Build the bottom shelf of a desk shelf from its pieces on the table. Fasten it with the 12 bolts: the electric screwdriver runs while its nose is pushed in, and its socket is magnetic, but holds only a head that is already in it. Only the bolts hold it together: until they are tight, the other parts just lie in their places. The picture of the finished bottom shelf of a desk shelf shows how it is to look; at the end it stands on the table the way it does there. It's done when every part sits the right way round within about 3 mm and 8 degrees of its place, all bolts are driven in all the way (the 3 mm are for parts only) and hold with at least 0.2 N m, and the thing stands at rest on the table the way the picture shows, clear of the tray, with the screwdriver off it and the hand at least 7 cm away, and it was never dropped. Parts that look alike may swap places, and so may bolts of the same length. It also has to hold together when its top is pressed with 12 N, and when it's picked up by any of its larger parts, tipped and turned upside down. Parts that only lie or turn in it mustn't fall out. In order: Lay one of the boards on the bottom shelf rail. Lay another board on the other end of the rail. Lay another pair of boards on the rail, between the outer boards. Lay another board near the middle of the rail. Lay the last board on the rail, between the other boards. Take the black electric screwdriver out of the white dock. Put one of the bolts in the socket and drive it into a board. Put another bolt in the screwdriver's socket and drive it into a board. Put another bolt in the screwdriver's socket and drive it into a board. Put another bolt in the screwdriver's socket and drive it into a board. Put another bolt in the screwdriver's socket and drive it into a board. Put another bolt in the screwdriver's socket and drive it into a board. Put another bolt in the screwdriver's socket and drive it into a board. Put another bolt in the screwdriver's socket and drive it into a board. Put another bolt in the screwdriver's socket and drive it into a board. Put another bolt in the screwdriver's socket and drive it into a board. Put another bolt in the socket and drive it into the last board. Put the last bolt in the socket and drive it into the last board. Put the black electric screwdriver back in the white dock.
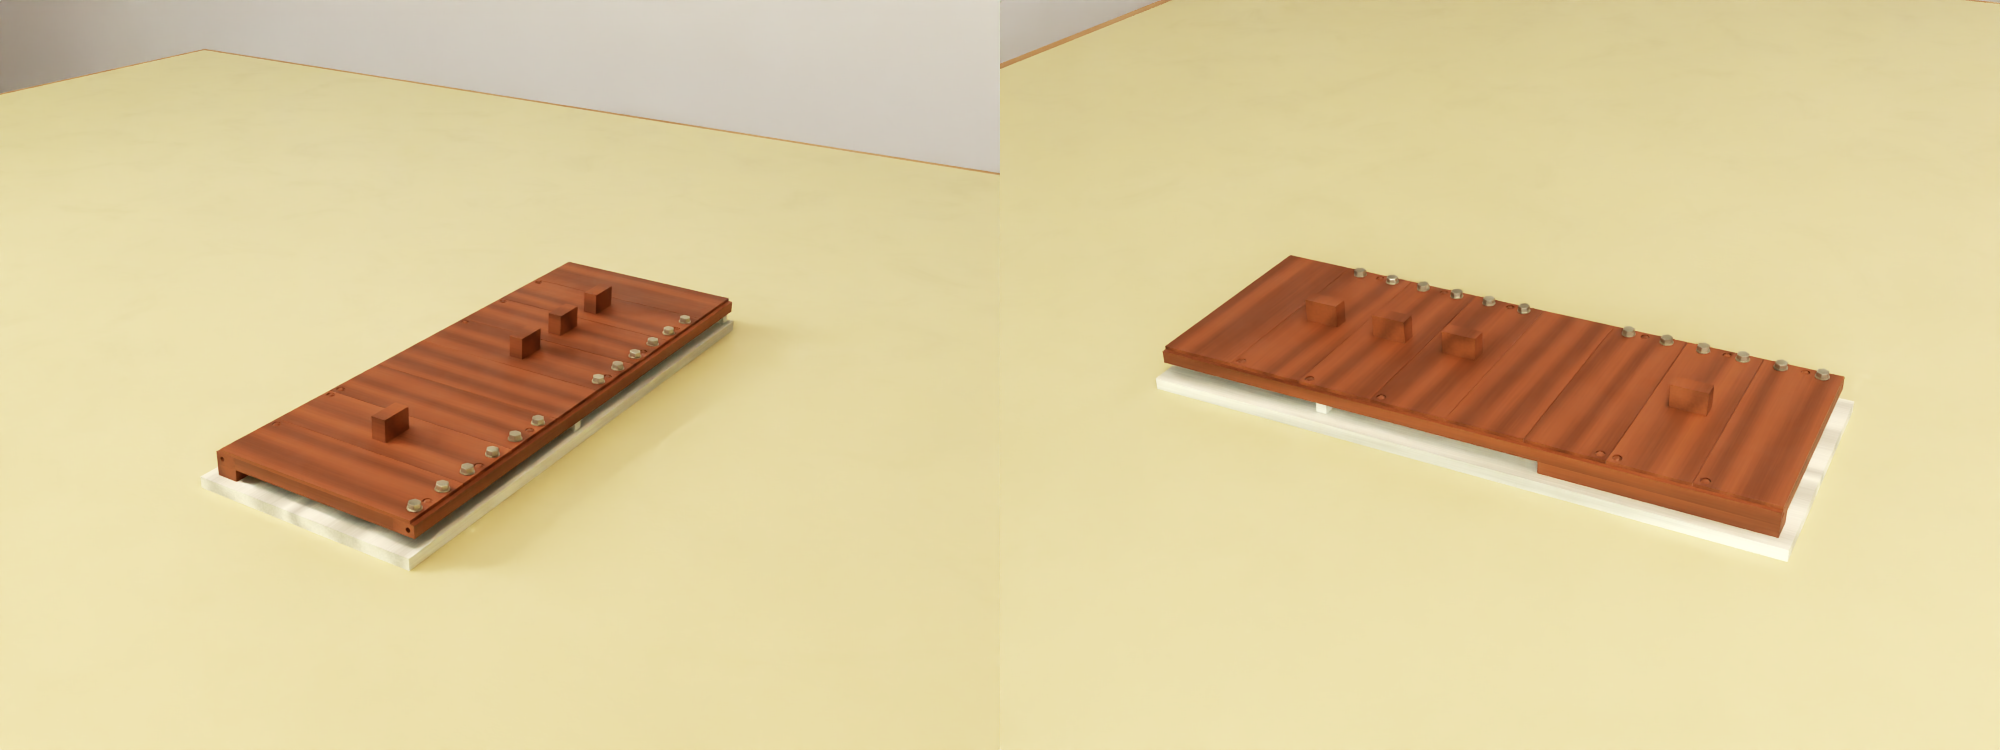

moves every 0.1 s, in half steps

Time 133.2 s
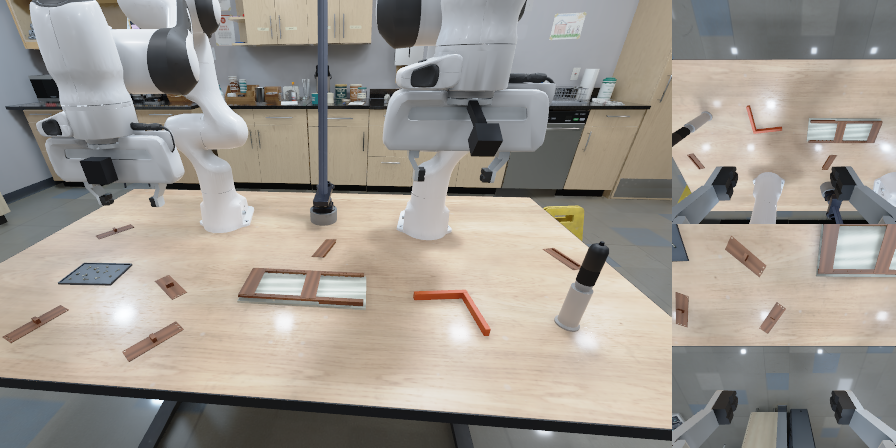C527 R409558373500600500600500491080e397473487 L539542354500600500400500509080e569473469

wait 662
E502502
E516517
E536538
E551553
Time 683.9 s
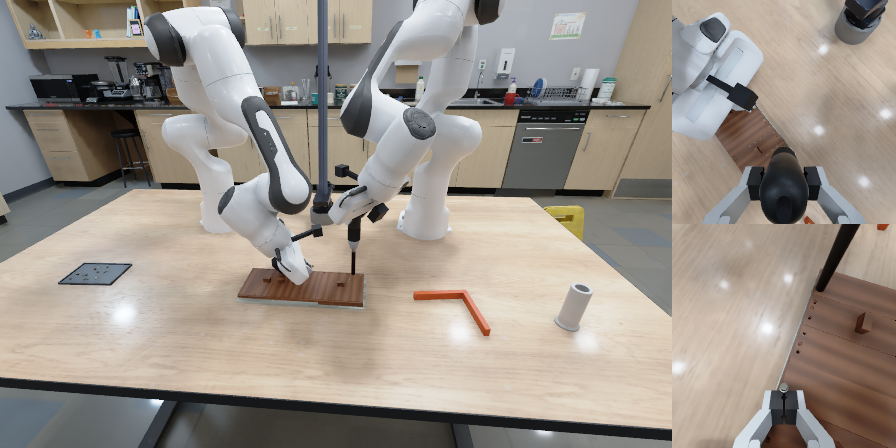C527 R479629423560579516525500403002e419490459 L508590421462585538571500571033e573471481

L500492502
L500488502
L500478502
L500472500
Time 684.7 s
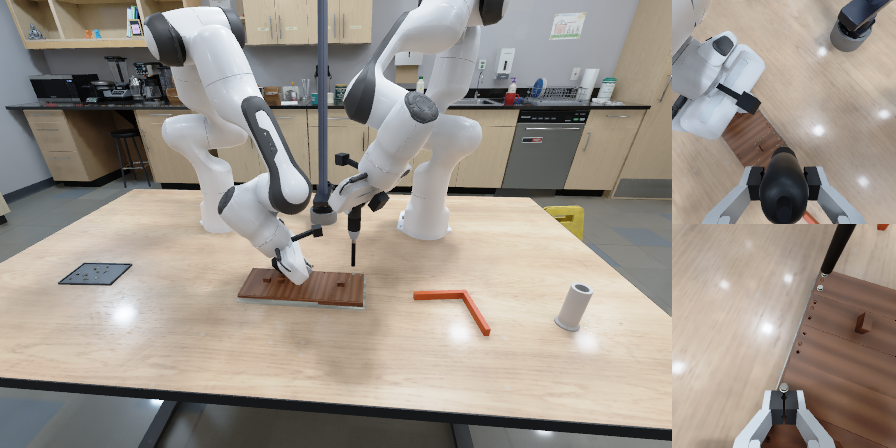C527 R479629423560579516525500403002e419490459 L508583421462584538571500571033e577471486

L500498500
R498506500
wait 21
R498504500 L500496500
R498498500 L500488500
R498490500500500498500 L500478498
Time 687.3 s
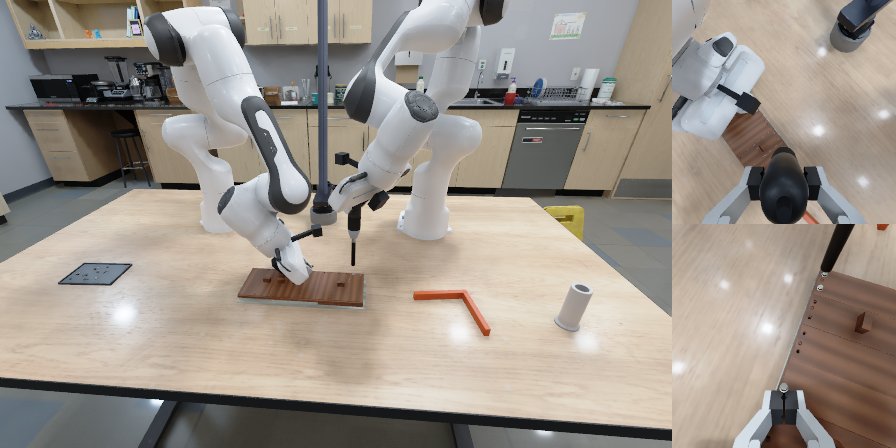C527 R479629423560579516525500403002e419490459 L508582421462584538571500571033e578471486

R500476496499504492500 L496462496500498500500
R495466492501508484500 L486450497500494500500
R493466489502512474500 L461442493500482500500
R489468485505514463500 L437444490500472500500
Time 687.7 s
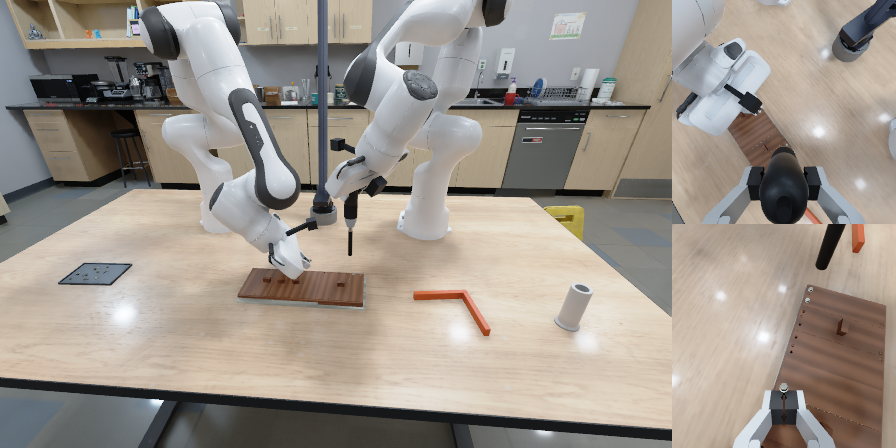C527 R478623422569572512520498402002e415487462 L504573420460584535566500575033e581471490

R486470483506518453500 L414452484500464500500
R484468481507520447500 L406460480498458502500
R484470481507518447500 L410464484498460502500
R486472481508514451500 L423466489498466502500
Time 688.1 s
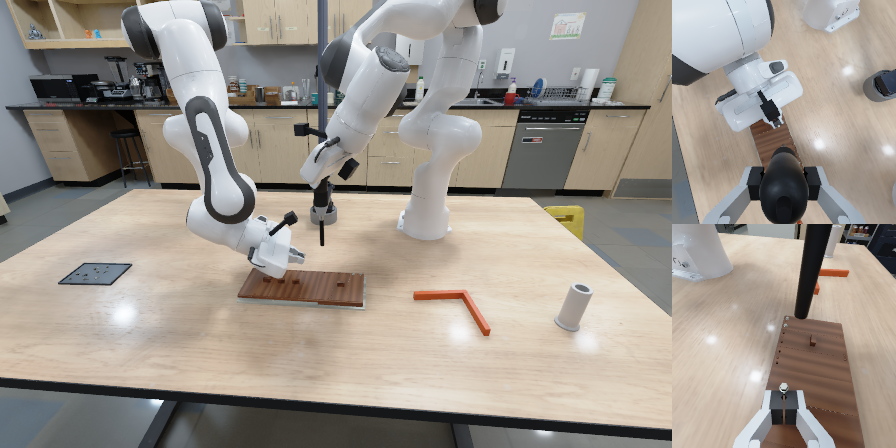C527 R476617418590544504506497400002e407487458 L485563417452585523542500591033e578471490

R495474484506510459500 L439478493500472500500
R503476488505506469500 L457490496500480500500
R510482495503504484500 L478502498498490502500
R508490499 L492510499498496502500
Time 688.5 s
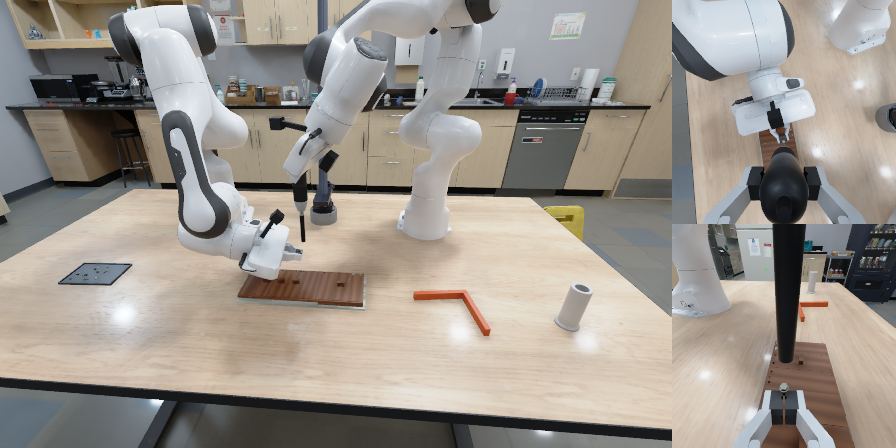C527 R476612416597524500500500400002e403490454 L476561416449585515528500596033e574471489

R506496501 L500508498
hold
hold
hold
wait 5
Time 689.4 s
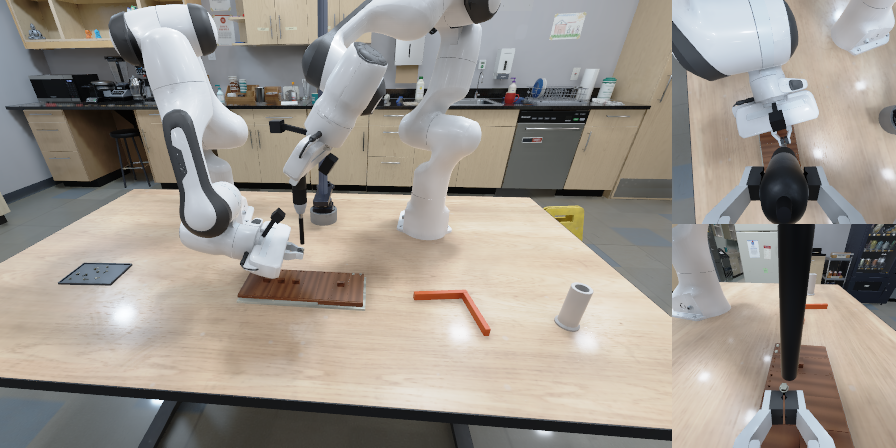C527 R477612416597523500500500400002e403489454 L476562416448584514527500596033e574471488

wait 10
L500500500
L500504504500502500500
L501510506
L500512504500502500500
L500512502
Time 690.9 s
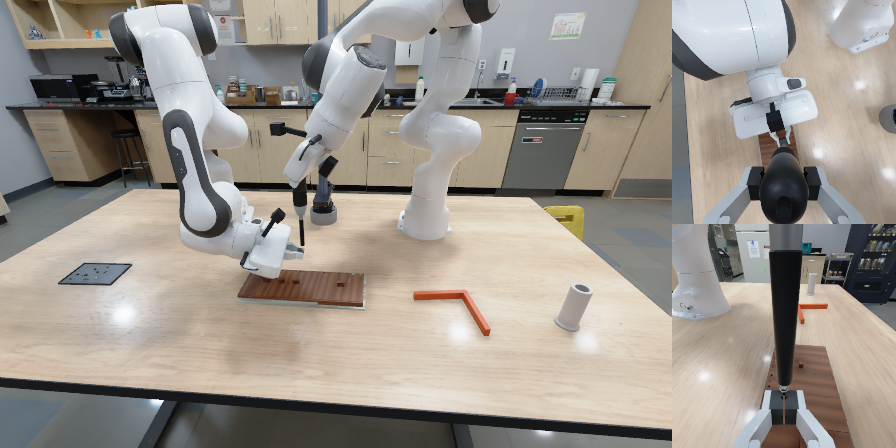C527 R477612416597523500500500400002e403489454 L476564416448584515528500596033e573471488

R500498500 L500512500
L502510502
L500506502
L500502500
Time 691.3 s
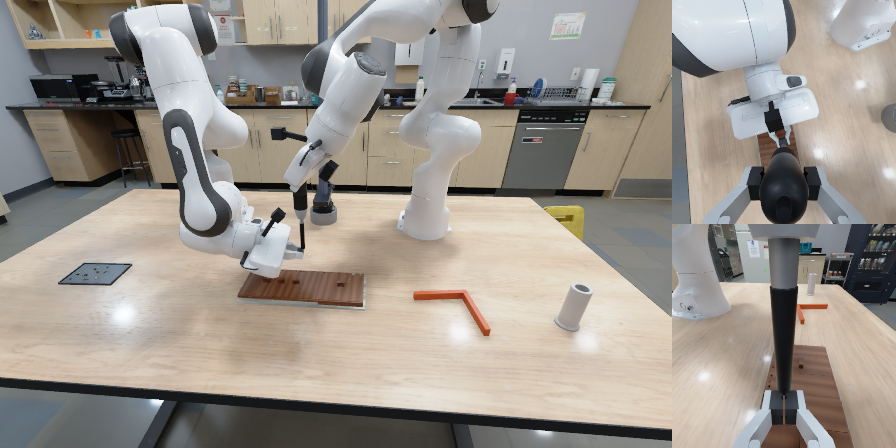C527 R477611416597523500500500400002e403489454 L476566417448584515528501596033e572471487

hold
hold
L498498500500496500500
L498498500500494500500
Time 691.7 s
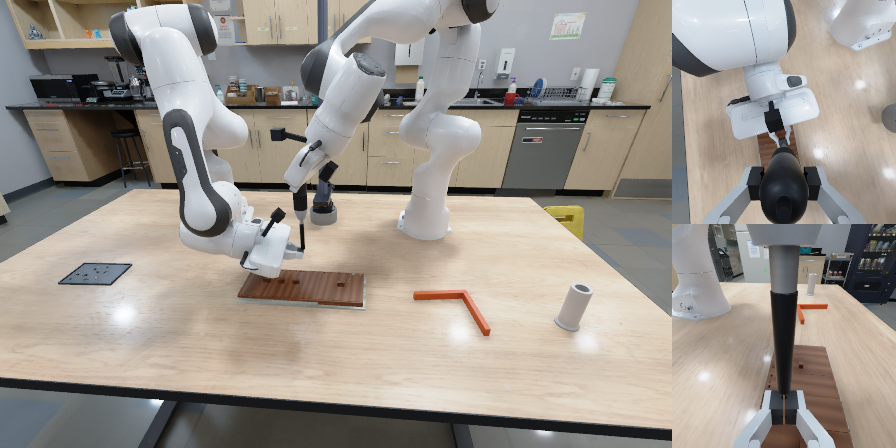C527 R477611416597523500500500400002e403489454 L475567417449585514528500596033e572471487

L500498498
L502500496
L504500498500504502500
L504500500500508500500
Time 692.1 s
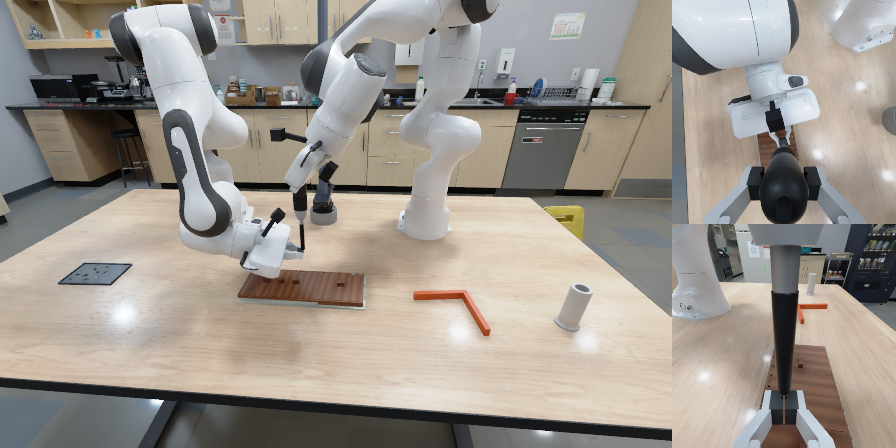C527 R477611416597523500500500400002e403489454 L476567416448584515527500596033e572471487

L502498502500508500500
L500500504500508500500
hold
L496500502
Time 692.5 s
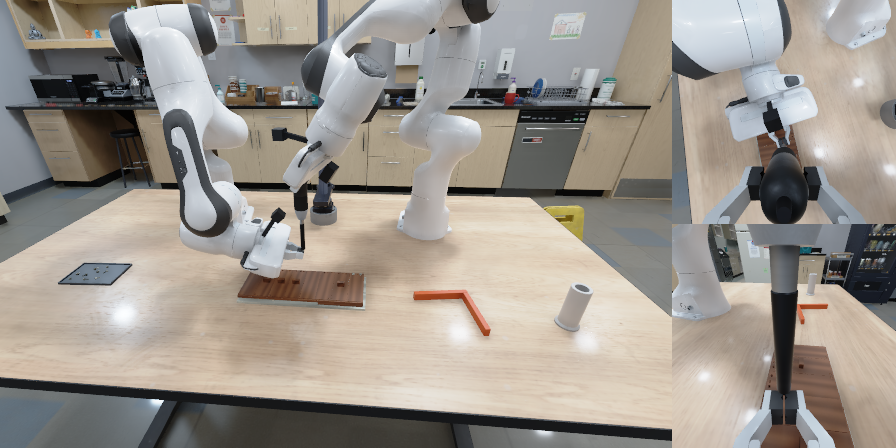C527 R477611416597523500500500400002e403489454 L476567417449584517532500595033e572471486

L496500500500496498500
L498500498500494500500
hold
hold
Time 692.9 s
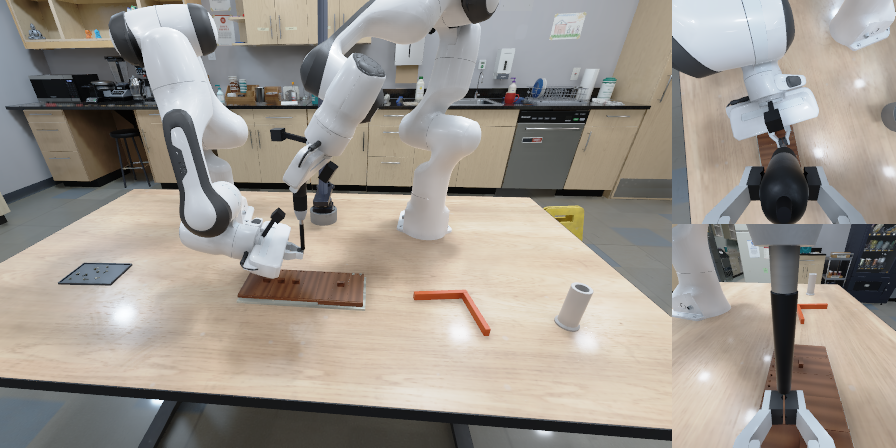C527 R476612416597523500500500400002e403489454 L476567416449584516529500596033e572471487

L500500500
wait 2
L500500500500498500500
hold
L500500500500500500500
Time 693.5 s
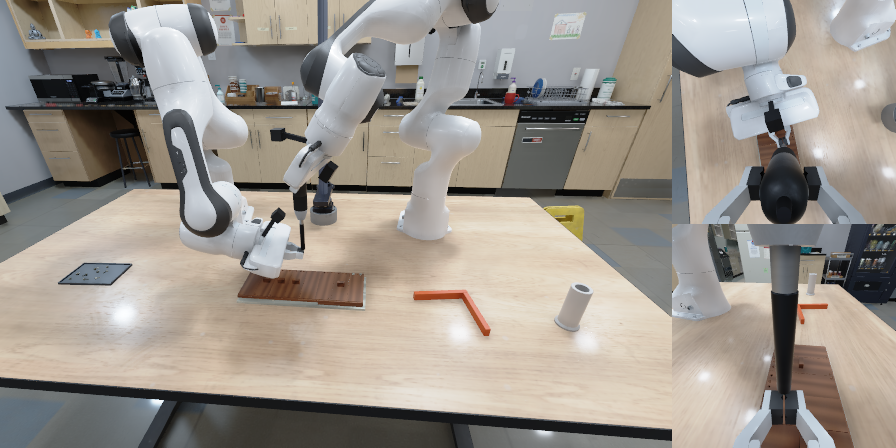C527 R477611416597523500500500400002e403489454 L476567416449584515529500596033e572471487

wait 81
R500500500500500500514
R500500500500500500508
hold
hold
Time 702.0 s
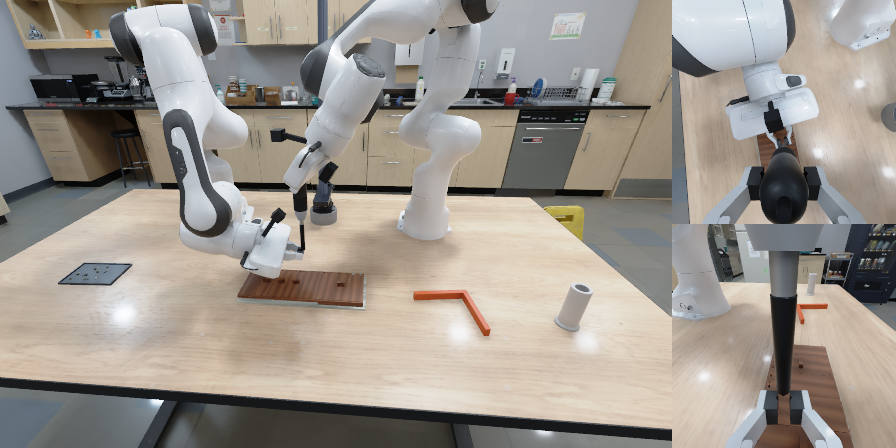C527 R477611416597523500500500400009e403489454 L476567416449584516529500596033e572471486

hold
hold
R498500500
R492500499
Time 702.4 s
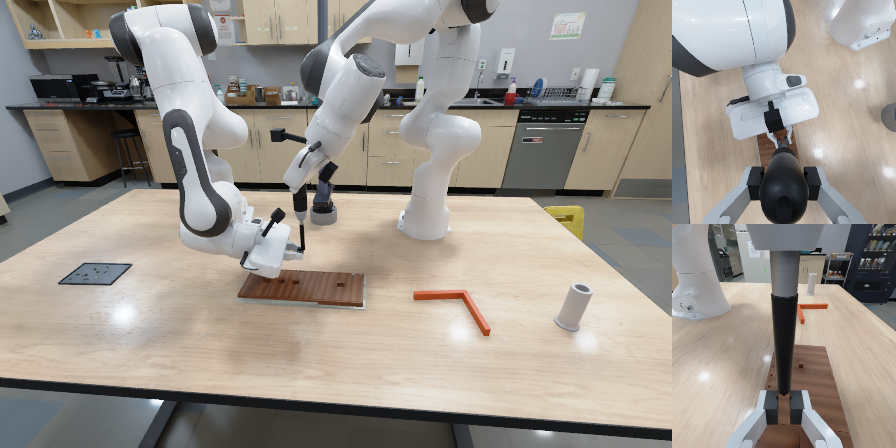C527 R476611416597523500500500400009e403489454 L476567416449584516529500596033e572471486

R484502499
R472504499
R468504499
R470502499
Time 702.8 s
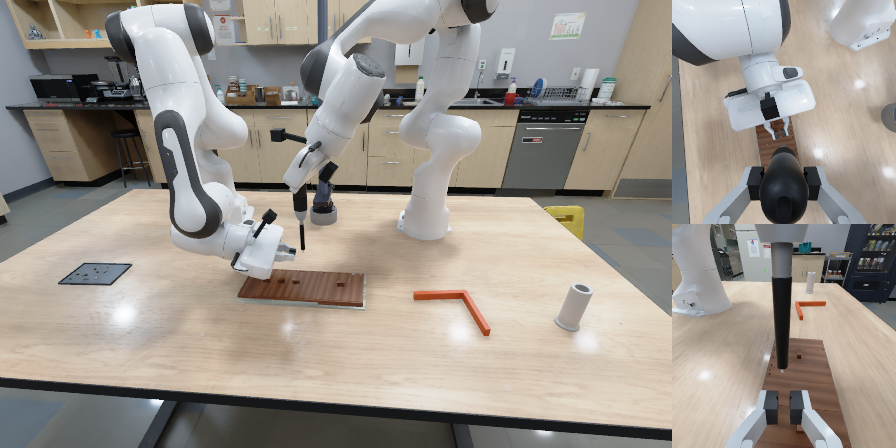C527 R471612416597524500500500400009e401489454 L476567416449584515529500596033e572471487

R472500499498498500500 L502500500500502500500
R464500497494496503500 L508502501500506500500
R449504496485494507500 L518506502500514500500
R437508496471488515500 L535510505500524500500
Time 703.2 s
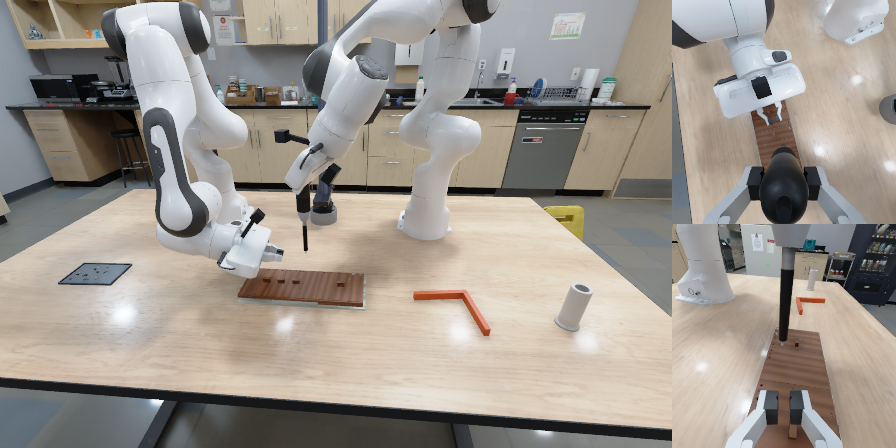C527 R462613415596527501503492400009e398488455 L478568417450584519536500593033e572471486

R427510494460480522500 L549518510500536500500
R421510495450474527500 L565524512500550500500
R415512494446468529500 L574528516502558500500
R413512490446464529500 L577530513502558498500
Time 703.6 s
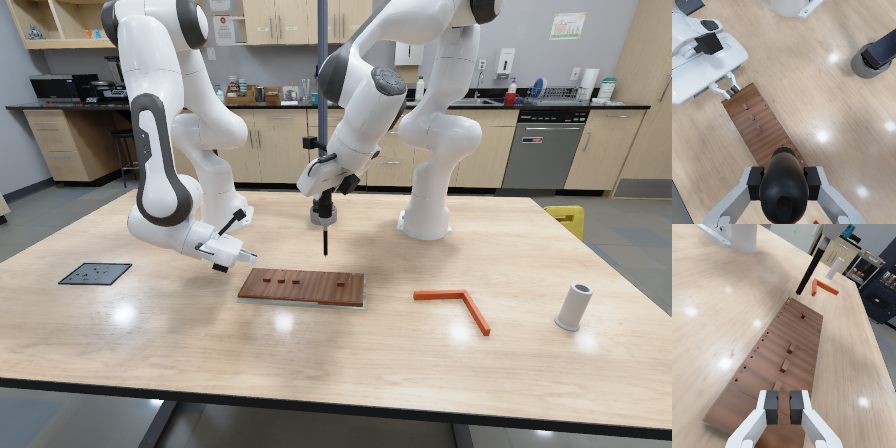C527 R444615414589546506527460413009e396484461 L492573420460584536568501574033e574471485

R413512488448460529500 L571530512502554498500
R412512486448458527500 L555528507502542498500
R414512484450454525500 L537528505500530500500
R414510482454452524500 L522530502500518500500
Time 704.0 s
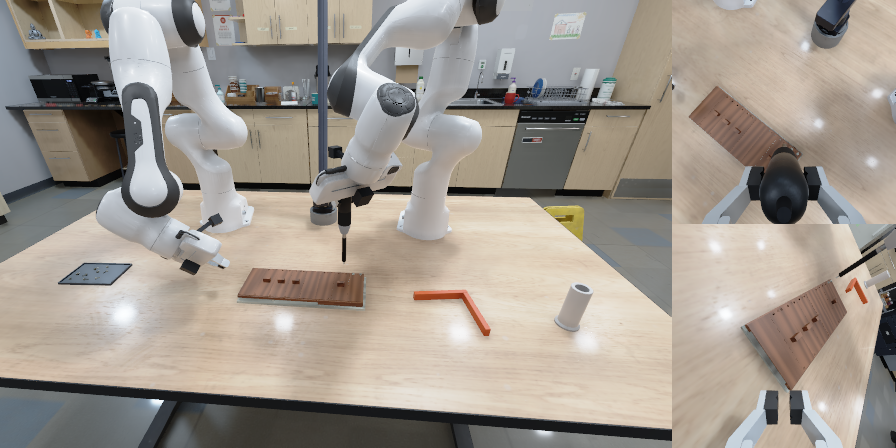C527 R426617411576564512559440446009e394482464 L503580421472584546586501552033e573471482

R414508482456450522500 L512530501500508498500
R412508484458448520500 L504526502
R415510488458446520500 L500518502
R413508490459444518500 L500508500
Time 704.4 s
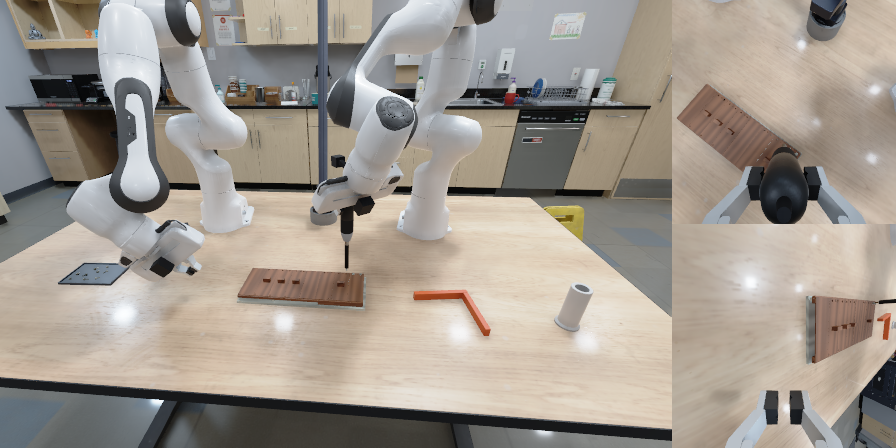C527 R408619408560578515580440494009e391481466 L504585422473585546586500550033e570471480

R413508492461444517500 L500502500500502500500
R411510494463442517500
R414510500467440515500
R414510506469440515500
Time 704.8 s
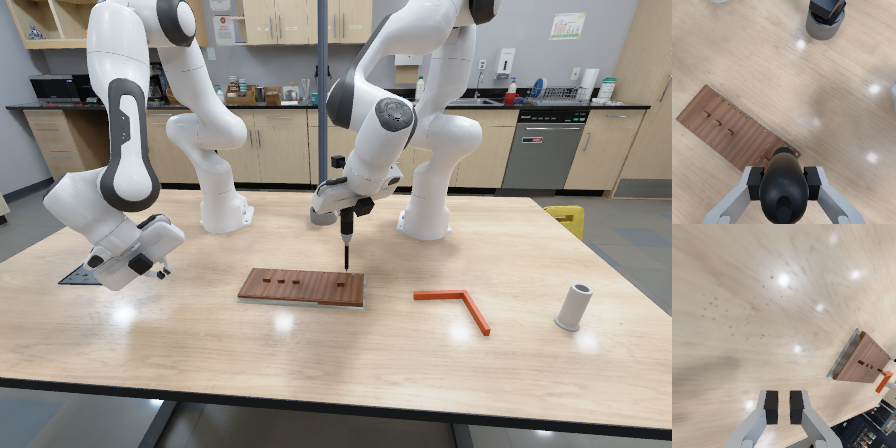C527 R389621408544588516577453543009e388481466 L504585422474585546587500550033e570472480

R413510510469440513500
R413508514471438513500
R411508514473436512500
R415508516473436514500
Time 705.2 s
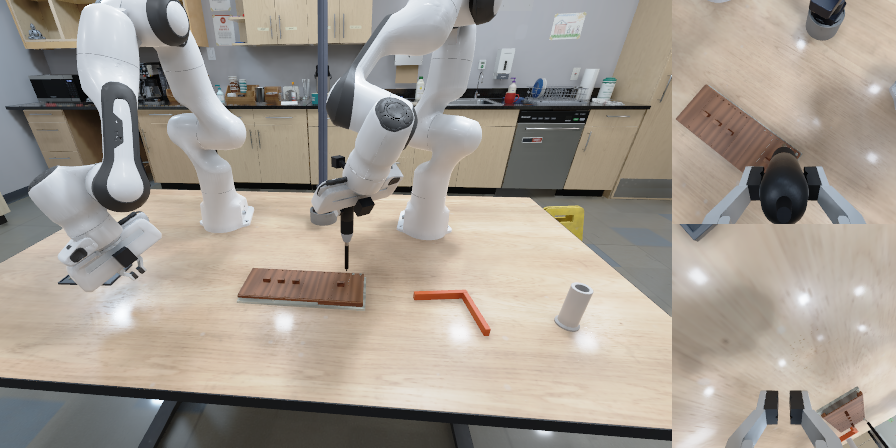C527 R370623410529595513550473582009e385481468 L504585422474585546587500550033e570472480

R417510519475436514500
R418512521477436514500
R418514527481436514500
R418512531481434514500
